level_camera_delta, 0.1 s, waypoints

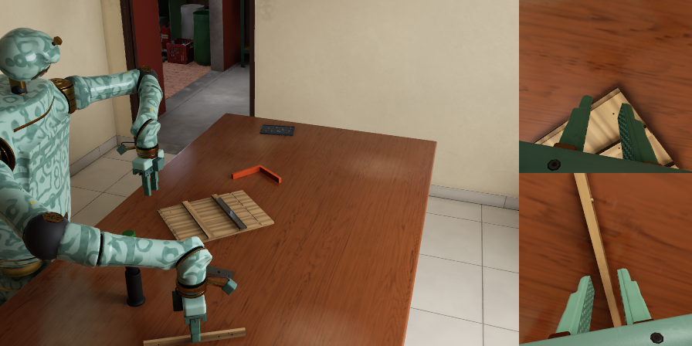R -144 905 978, 0 100 0, 20 0 -98, 28. L -340 843 1551, 0 100 0, 38 0 92, 30. Base. Camera 937, 0 45 89, 100 -1 0

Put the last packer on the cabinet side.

R499510500500501500500 L500500500500499500500
